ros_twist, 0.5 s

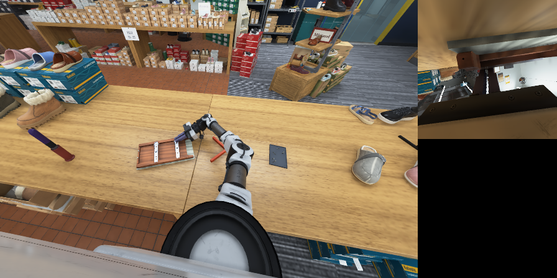R 753 289 43, -48 79 -37, -84 -54 -6, 6. Base. Head 9 50. Camera 246 12 695, 64 10 -77, 16 -99 0

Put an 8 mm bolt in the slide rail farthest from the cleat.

twist: {linear: {x: 0.000, y: 0.000, z: 0.000}, angular: {x: 0.00, y: 0.00, z: 0.00}}
gripper: {position: 0.021}
cmd_vel: {linear: {x: 0.000, y: 0.000}, angular: {z: 0.000}}
head: {pan: 0.00, tilt: 0.00}
